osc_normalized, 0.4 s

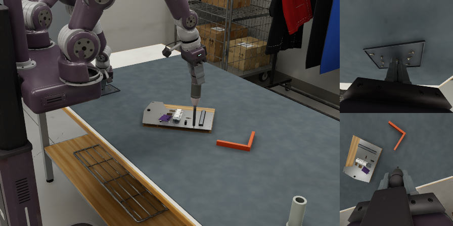R 465 -264 303, 26 -5 -97, -19 -98 0, 36. L 441 425 30, 13 39 -91, -94 33 1, 6. Base. Camera -431 -1282 845, 54 71 -45, 80 -60 2

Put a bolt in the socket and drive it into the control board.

[0.000, 0.000, 0.000, 0.000, 0.000, 0.000, 0.43, 0.000, -0.004, -0.017, 0.000, 0.000, 0.000, 0.91, 0.000, 0.000, 0.000]
